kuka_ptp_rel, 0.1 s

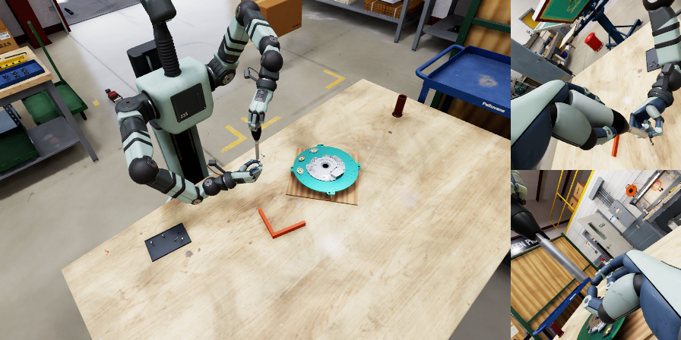R joints 88 24 37 95 -72 10 -9, 514 33 181, -8 97 24, 99 4 16, 0, tips 14 32 90, 16 47 91, 6 38 53, -9 36 47. L joints 156 15 26 90 -13 -44 -36, 509 36 342, 0 -11 -99, -47 88 -10, 27, tips 13 -19 104, 20 -59 106, 6 -58 105, -8 -36 47. Torso joints 630. Base. Camera 1154 -475 983, -55 42 -72, 66 75 -7

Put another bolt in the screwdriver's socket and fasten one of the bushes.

R: GRIP(6.2)
R: SET_thumb({thumb_x 0.0, thumb_y -1.4, thumb_z 0.0})
R: SET_index({index_x 0.0, index_y 1.5, index_z 0.1})
R: SET_middle({middle_x 0.0, middle_y -1.0, middle_z 2.2})
R: SET_ring({ring_x 0.0, ring_y -1.0, ring_z 1.2})
L: GRIP(11.8)
